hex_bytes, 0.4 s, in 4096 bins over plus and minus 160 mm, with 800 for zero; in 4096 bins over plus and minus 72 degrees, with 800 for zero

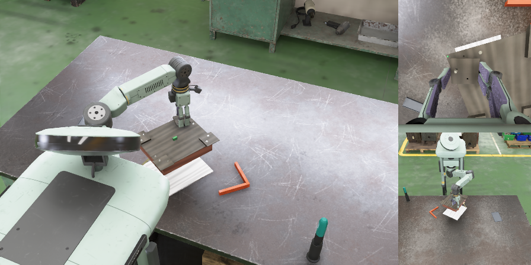R -88 1241 1399, -2 100 0, 33 0 -94, 58. Base. Camera 1448, -1 69 73, 100 1 0

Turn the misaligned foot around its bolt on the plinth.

8178078007FA7FE7789F5800800800
